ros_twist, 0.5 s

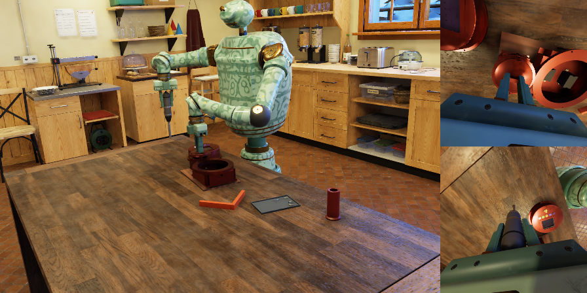R 397 -202 262, 0 0 -100, -94 33 0, 36. L 415 115 103, -1 2 -100, 15 99 2, 17. Base. Camera 1254 1574 615, -52 -80 -29, -83 56 -6

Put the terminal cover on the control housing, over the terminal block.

right_twist: {linear: {x: 0.000, y: 0.000, z: 0.000}, angular: {x: 0.00, y: 0.00, z: 0.00}}
right_gripper: {position: 0.026}
left_twist: {linear: {x: -0.002, y: -0.002, z: -0.017}, angular: {x: 0.00, y: 0.00, z: 0.00}}
left_gripper: {position: 0.000}
cmd_vel: {linear: {x: 0.000, y: 0.000}, angular: {z: 0.000}}
